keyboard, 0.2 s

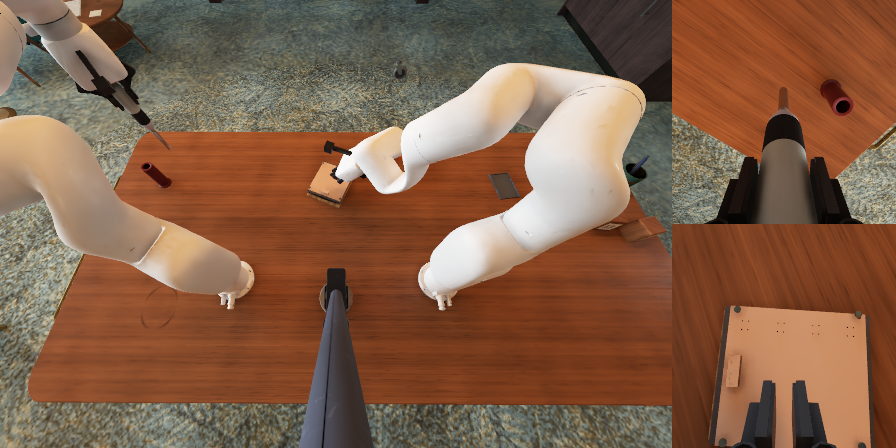R 6 672 503, -53 81 25, 35 -5 93, 10. L -556 426 562, 0 100 0, -81 0 -59, 31. Camera 786, 0 91 42, 100 0 0

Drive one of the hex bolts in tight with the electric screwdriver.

R> d11 f5 w1 i1 e1 j5 L> d17 w3 q1 x31
